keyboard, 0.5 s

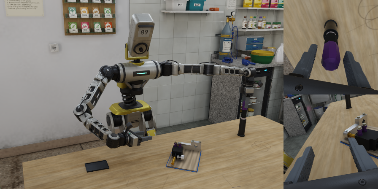R 31 658 1350, 81 13 57, 58 1 -82, 60. L 660 566 1617, 0 100 0, -8 0 -100, 46. Base. Camera 779, 0 30 95, 100 -1 0

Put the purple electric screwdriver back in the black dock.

L> a2 r64 w1 z14
